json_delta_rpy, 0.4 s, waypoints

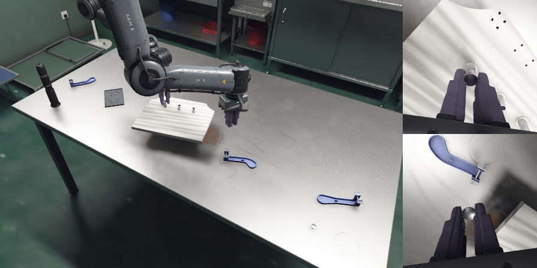R 380 -300 183, 0 0 -100, -100 -3 0, 16. L 223 12 122, 0 0 -100, 100 -7 0, 16. Base. Camera -92 -1013 900, 32 66 -68, 90 -43 1

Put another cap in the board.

{"right": {"grip": 0.00}, "left": {"position": {"x": 0.0, "y": 0.0, "z": -1.8}, "grip": 0.00}}
